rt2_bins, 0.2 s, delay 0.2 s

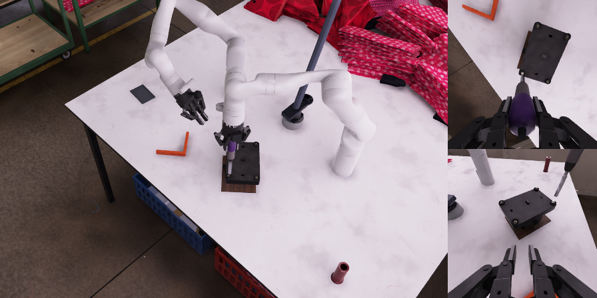R 419 -192 200, -13 73 -67, 98 17 0, 21. L 507 56 313, 0 0 -100, -87 50 0, 34. Camera 1298 722 1573, -47 -42 -78, -69 72 3

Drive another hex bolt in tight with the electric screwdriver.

0 128 128 128 128 128 128 192 127 126 123 128 128 128 195
